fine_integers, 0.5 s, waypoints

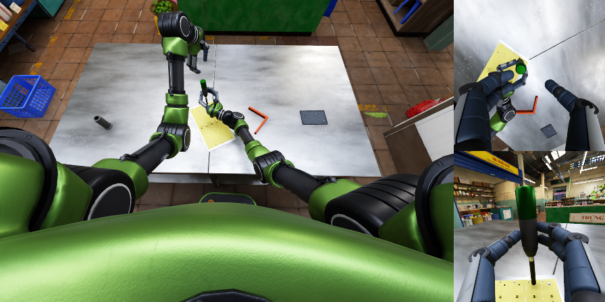R 691 155 888, 85 50 13, 51 -86 2, 22, tips 0 -20 144, 12 19 145, -12 19 145. L 708 159 1049, 16 -1 -99, 86 -49 14, 50, tips 0 34 145, 12 -33 146, -12 -33 146. Base. Camera 90 4 1577, 36 2 -93, 6 -100 0
69117,15455,88793,-17792,-5008,-20424,2232,0,-2036,14378,1151,1888,14546,-1151,1924,14548,70794,15856,104878,26300,15393,2088,5001,0,3436,14510,1152,-3270,14598,-1151,-3281,14645,0,0,0

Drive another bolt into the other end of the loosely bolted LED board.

69117,15485,88870,-17788,-5001,-20422,739,0,-358,13754,1151,564,14107,-1151,464,13967,70807,15848,104896,26306,15395,2096,5015,0,3462,14514,1152,-3297,14600,-1151,-3259,14647,2,0,-1
